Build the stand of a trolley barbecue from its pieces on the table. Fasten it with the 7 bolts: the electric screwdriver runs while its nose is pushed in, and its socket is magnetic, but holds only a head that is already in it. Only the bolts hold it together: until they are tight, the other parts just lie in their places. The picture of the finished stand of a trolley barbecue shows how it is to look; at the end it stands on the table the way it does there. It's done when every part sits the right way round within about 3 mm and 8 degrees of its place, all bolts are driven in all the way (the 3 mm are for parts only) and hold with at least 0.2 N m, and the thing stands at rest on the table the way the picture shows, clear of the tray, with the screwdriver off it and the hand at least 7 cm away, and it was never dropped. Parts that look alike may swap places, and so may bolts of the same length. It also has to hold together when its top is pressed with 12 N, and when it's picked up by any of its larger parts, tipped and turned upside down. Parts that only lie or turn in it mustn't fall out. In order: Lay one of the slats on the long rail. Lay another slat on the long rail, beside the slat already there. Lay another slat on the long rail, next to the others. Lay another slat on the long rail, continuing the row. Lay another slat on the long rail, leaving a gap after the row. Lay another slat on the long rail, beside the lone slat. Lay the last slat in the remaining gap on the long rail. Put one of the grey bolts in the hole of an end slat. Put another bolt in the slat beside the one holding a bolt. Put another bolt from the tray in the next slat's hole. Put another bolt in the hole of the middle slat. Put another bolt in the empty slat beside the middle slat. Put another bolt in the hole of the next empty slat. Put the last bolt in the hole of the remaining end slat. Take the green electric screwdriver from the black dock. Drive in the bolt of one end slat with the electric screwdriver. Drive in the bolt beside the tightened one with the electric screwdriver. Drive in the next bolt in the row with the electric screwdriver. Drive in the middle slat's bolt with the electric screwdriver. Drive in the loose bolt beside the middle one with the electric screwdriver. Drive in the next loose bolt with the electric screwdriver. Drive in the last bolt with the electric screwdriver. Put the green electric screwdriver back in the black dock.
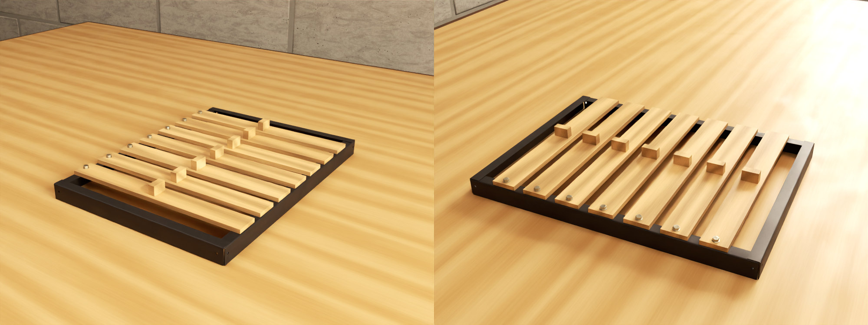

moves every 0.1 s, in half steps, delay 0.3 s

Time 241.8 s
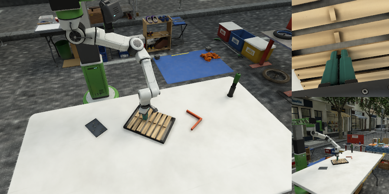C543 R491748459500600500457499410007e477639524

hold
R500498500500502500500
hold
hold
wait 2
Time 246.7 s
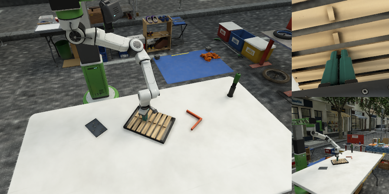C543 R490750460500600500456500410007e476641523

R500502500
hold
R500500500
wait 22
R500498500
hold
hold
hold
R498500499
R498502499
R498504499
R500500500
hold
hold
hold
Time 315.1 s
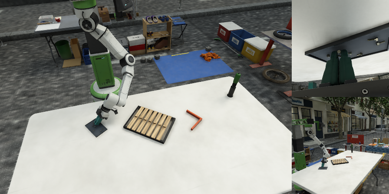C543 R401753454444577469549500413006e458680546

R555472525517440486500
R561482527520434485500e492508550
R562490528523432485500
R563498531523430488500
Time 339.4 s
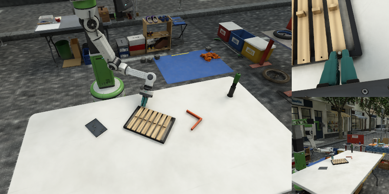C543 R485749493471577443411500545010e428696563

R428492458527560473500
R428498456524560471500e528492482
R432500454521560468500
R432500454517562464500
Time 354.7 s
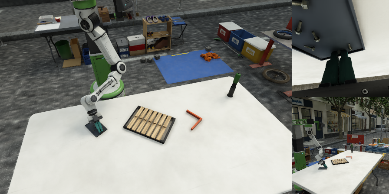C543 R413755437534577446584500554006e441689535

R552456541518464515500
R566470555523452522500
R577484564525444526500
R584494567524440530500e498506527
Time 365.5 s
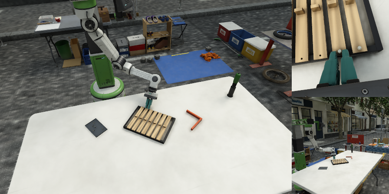C543 R494752489472576442410500544010e439692561

hold
hold
hold
hold
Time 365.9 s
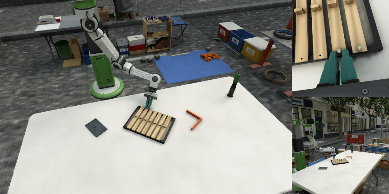C543 R494752489472576442410500544010e439692561

hold
hold
hold
hold
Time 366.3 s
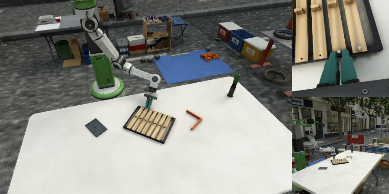C543 R494752489472576442410500544010e439692561

hold
hold
hold
hold
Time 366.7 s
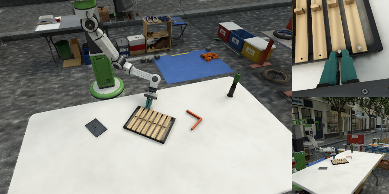C543 R494752489472576442410500544010e439692561

hold
hold
hold
hold
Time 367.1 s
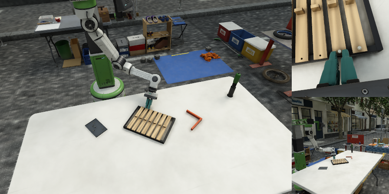C543 R494752489472576442410500544010e439692561

hold
hold
hold
hold
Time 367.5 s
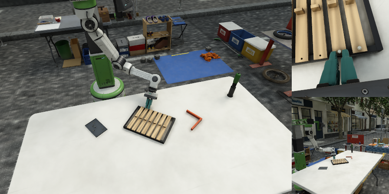C543 R494752489472576442410500544010e439692561

hold
hold
hold
hold
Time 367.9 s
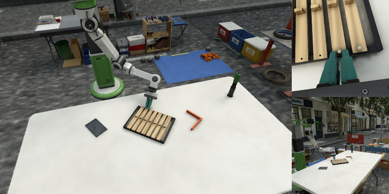C543 R494752489472576442410500544010e439692561

hold
hold
hold
hold
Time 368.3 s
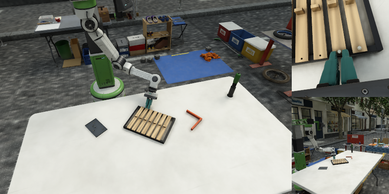C543 R494752489472576442410500544010e439692561

hold
hold
hold
hold
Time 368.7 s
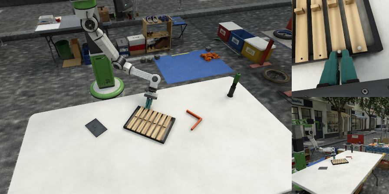C543 R494752489472576442410500544010e439692561

hold
hold
hold
hold
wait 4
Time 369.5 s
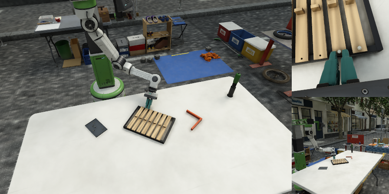C543 R494752489472576442410500544010e439692561

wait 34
R498490499500502500500
R494478498501504498500
R481466497505518497500e506496508
R465460495511534493500
R452466492515552489500
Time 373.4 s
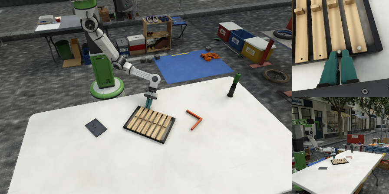C543 R494751489471576442410500544010e439692561

R441480490517564486500
R438492490517570483500
R441498490517572480500e523488491
R441502490512572479500
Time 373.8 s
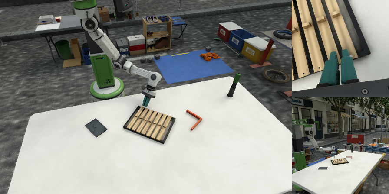C543 R488744488464582455423501563010e441691561

R442502488508570478500
R442502485505570475500
R443500484502570476500e504496495
R443500481499570476500
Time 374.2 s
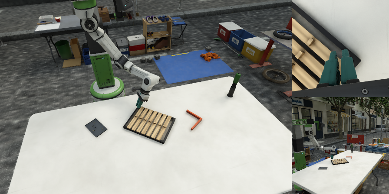C543 R475744486461591485465500594010e445689559

R446500481496570476500
R444500477492570475500e505498504
R445500478488570477500
R447500477485570480500
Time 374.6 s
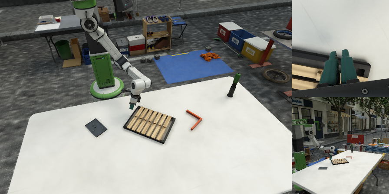C543 R463744483476597504516500599010e445689558

R444500474484570482500
R442498473482570485500
R442496473480570486500
R441496471478570489500
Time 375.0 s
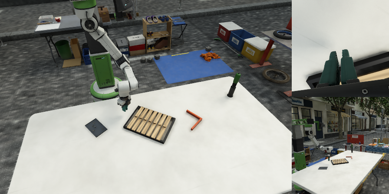C543 R451744478496600503564500577010e446688559

R438498472475570492500
R435500472475570495500
R433500471474570500500
R432498472475570502500
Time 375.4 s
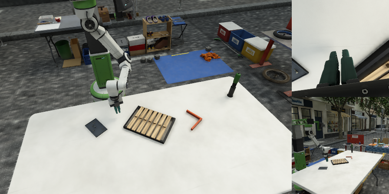C543 R438744472504599488594500535010e450686561

R434496473475570505500
R431498474477570509500
R430498475477570512500
R428496477479570516500
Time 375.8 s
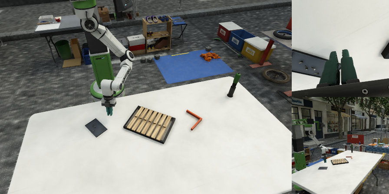C543 R424744466495595469599500483010e456681562

R430496478479570519500
R433502478482568522500e509490445
R436508480485566521500
R449520483490552518500
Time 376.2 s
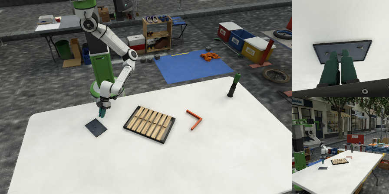C543 R409743461469588463577500436010e463676555

R466534490494534511500
R484534497496516505500
R494524501497506503500
R499512502
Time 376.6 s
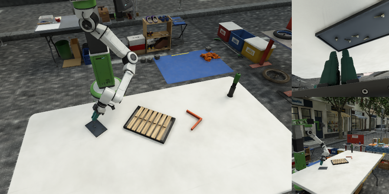C543 R397745458445579474544500410010e463676544

hold
hold
hold
hold
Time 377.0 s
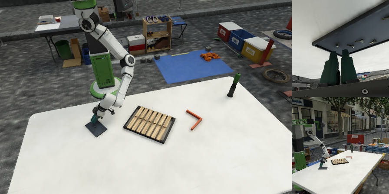C543 R394751457439576478533500406010e459679542

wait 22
R500502500
R499506502500502500500
R496508502500504500500
R496508502
R496508502
R499506502
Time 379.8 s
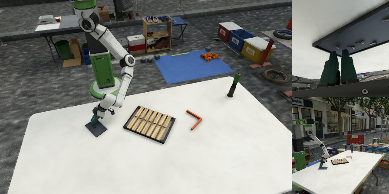C543 R394752457439576479533500406010e458679542

R500506500
R500504500
R500504500
hold
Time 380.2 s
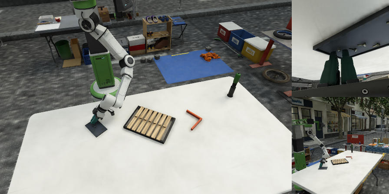C543 R393754457439576479532500405010e457680541

R500502500
hold
hold
hold
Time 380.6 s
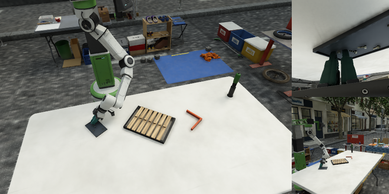C543 R393754457439576479532500405010e457680541

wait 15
R499500502500500500490
hold
hold
hold
hold
hold
hold
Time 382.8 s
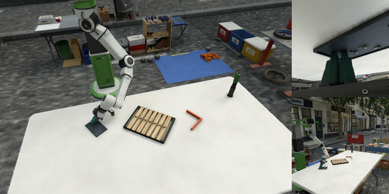C543 R393755458439576479532500405006e457680542

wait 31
R500496500
R500486500
R506472499501494498500
R520456504504480493500
R538450508505464488500
R557462513510448485500
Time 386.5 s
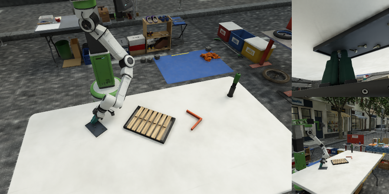C543 R393753458439576479532500405006e457680542

R568478518514436483500
R576488519518430481500
R578492518520428483500e486512548
R578498518523428485500
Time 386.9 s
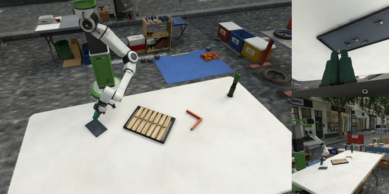C543 R401745459452582469554500416006e465674548

R577500523523430488500
R576502527525430492500
R575500529525428495500
R574500530527428499500
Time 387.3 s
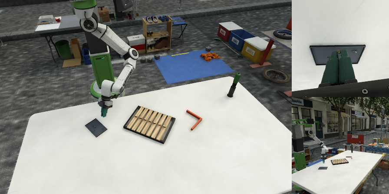C543 R417743463480591463589501454006e464675559

R571500530527430502500
R570500532527430505500
R568502533526430509500
R567502532524430512500
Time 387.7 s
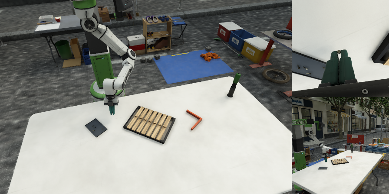C543 R433743469500597475600501504006e459679562

R565502531523430514500
R562498528518430515500
R561496527516430518500
R561496527515430520500
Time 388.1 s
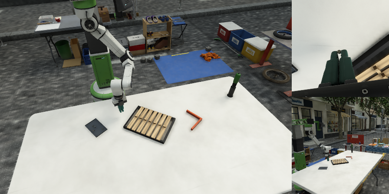C543 R448743475502600495585501553006e455683561

R559498523512430523500
R560498521508430522500
R561496520505430522500
R564496520501430524500
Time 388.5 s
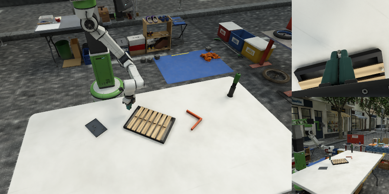C543 R462742481488599506546501589006e452684559

R564496517498432524500e509494505
R564496517495432525500
R565494515492430522500
R567494514488430521500
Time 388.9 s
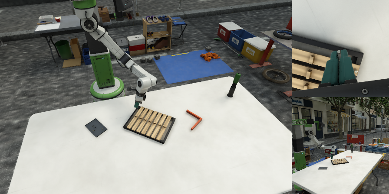C543 R475742485469595499496500600006e452685558

R568496512486430520500
R569498511485430518500
R566504508483434514500e487508515
R556516502484446510500
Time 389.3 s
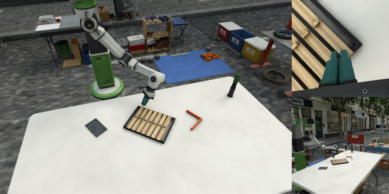C543 R489741489459588475447500585006e453684560

R539526496488460505500
R518528491493478502500
R504526493
R498520493
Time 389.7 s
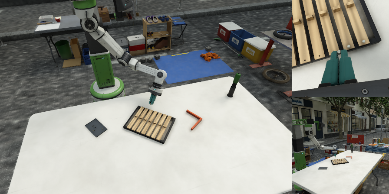C543 R503742490468579447414499552006e451685562

R497516495
R498508496
hold
hold
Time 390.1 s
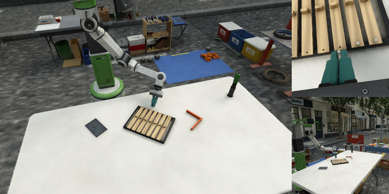C543 R505748489472576442410500543006e449686561

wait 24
R500500497
R498502493
R495502491
R495502491
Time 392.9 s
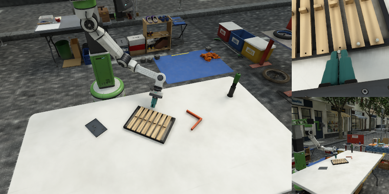C543 R505749488472577442410500543006e450686561

R495502491
R496504492
R497504495
R498502496
